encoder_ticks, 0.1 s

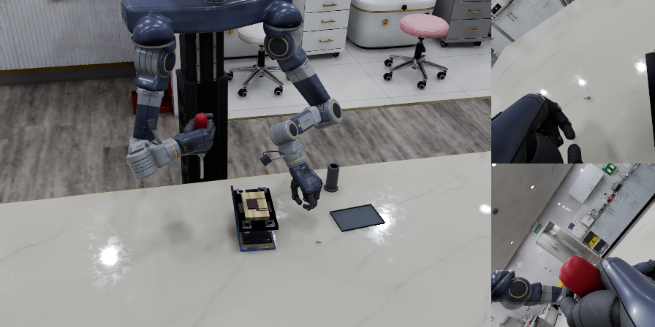R joints 47 22 -32 96 121 -110 29, 311 -123 350, -78 62 10, 63 77 8, 0, tips 35 62 103, 20 36 71, 6 36 68, -9 33 63, -22 31 60. L joints 50 33 -96 106 -2 -89 71, 448 132 61, -1 0 -100, -94 -34 0, 0, tips 18 -36 106, 18 -58 108, 6 -44 74, -10 -40 66, -21 -39 60. Torso joints 590. Base. Camera 1620 -558 1149, -76 32 -57, 38 93 2
2586,2294,1681,3143,3420,794,2374,0,35,62,103,20,36,71,6,36,68,-9,33,63,-22,31,60,2619,2420,955,3254,2022,1039,2853,0,18,-36,106,18,-58,108,6,-44,74,-10,-40,66,-21,-39,60,590,0,0,2048

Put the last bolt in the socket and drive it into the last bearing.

2586,2296,1681,3144,3419,794,2373,0,34,65,102,23,46,56,6,45,56,-10,44,55,-23,41,48,2619,2420,955,3253,2022,1039,2853,0,18,-36,106,18,-58,108,6,-44,74,-10,-40,66,-21,-39,59,591,0,0,2048
